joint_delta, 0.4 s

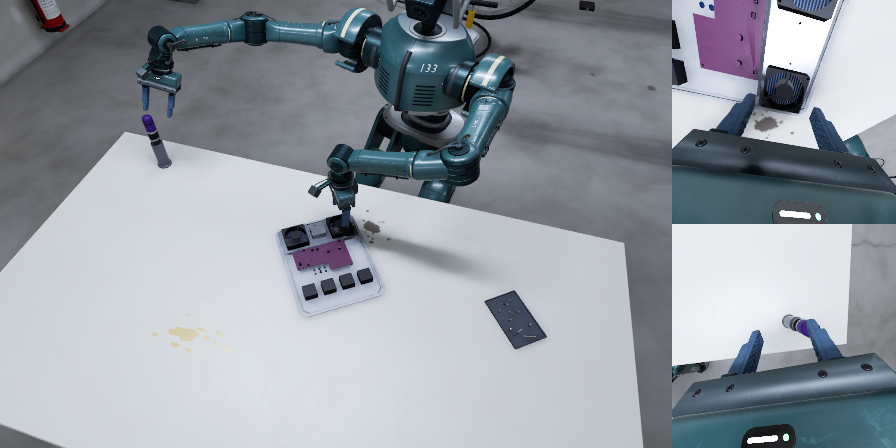R joints 85 70 -67 60 -101 83 140, 535 -603 249, 37 -7 -93, 44 -87 24, 60. L joints 92 12 -106 91 -89 75 42, 434 -2 88, 1 0 -100, -60 -80 -1, 75. Torso joints 357. Base. Camera 1160 492 1136, -51 -36 -78, -58 82 0

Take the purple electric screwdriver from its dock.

R518439517329479479675500 L501500500500501500500500 B500500500
